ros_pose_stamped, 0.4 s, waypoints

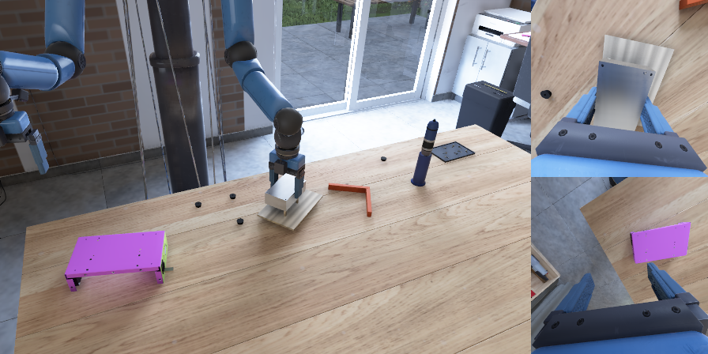R 568 -294 1063, 0 0 -100, 0 100 0, 94. L 393 330 829, 0 1 -100, 63 78 1, 72. Base. Camera 1364 148 1547, -82 10 -56, 12 99 0
right_pose: {position: {x: 0.5675, y: -0.2942, z: 1.0631}, orientation: {x: 0.000, y: 1.000, z: 0.000, w: 0.002}}
right_gripper: {position: 0.0940}
left_pose: {position: {x: 0.3930, y: 0.3304, z: 0.8293}, orientation: {x: -0.335, y: -0.942, z: -0.003, w: 0.000}}
left_gripper: {position: 0.0719}
base: {forward: 0.0000, left: 0.0000, turn_left: 0.000}

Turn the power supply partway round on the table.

right_pose: {position: {x: 0.5670, y: -0.2948, z: 1.0632}, orientation: {x: 0.000, y: 1.000, z: 0.001, w: 0.002}}
left_pose: {position: {x: 0.3909, y: 0.3303, z: 0.8210}, orientation: {x: -0.333, y: -0.943, z: -0.004, w: -0.001}}
left_gripper: {position: 0.0619}
base: {forward: 0.0001, left: -0.0001, turn_left: 0.000}
